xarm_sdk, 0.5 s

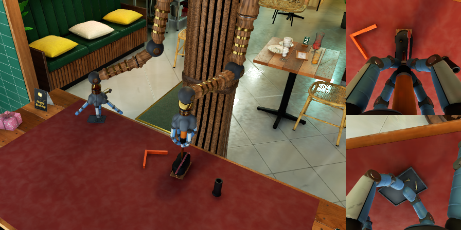R 401 -544 23, 0 0 -100, 80 60 0, 5, tips 0 -13 163, 145 0 159, 0 12 163, -146 0 157. L 518 154 210, 1 0 -100, -82 57 -1, 25, tips 0 24 178, 22 0 179, 0 -21 178, -23 0 178. Base. Camera 1623 719 1267, -70 -40 -58, -52 85 4
right.set_servo_cartesian([401.3, -544.2, 23.4, 179.8, -0.1, 126.7])
right.set_gripper_position(23)
right.move_thumb(0.0, -12.8, 163.0)
right.move_index(144.5, -0.1, 159.0)
right.move_middle(-0.3, 12.1, 162.6)
right.move_ring(-146.3, 0.0, 157.3)
left.set_servo_cartesian([517.6, 154.3, 209.8, -179.5, 0.4, -124.5])
left.set_gripper_position(107)
left.move_thumb(0.0, 23.6, 177.5)
left.move_index(21.7, 0.2, 178.5)
left.move_middle(0.2, -20.5, 177.7)
left.move_ring(-22.8, -0.1, 178.1)
base.move(0.0, 0.0, 0.0)

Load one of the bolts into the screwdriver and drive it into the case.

right.set_servo_cartesian([401.2, -544.2, 23.4, 179.8, -0.1, 126.7])
right.move_thumb(0.0, -12.9, 163.0)
right.move_index(146.3, -0.1, 157.7)
right.move_middle(-0.3, 12.4, 162.8)
right.move_ring(-146.4, 0.0, 157.4)
left.set_servo_cartesian([517.8, 154.5, 207.7, -179.4, 0.5, -124.5])
left.set_gripper_position(42)
left.move_thumb(3.0, -3.4, 159.5)
left.move_index(-7.4, -0.8, 161.4)
left.move_middle(-0.8, 20.3, 144.9)
left.move_ring(8.3, 1.8, 158.1)
base.move(0.0, -0.2, 0.0)
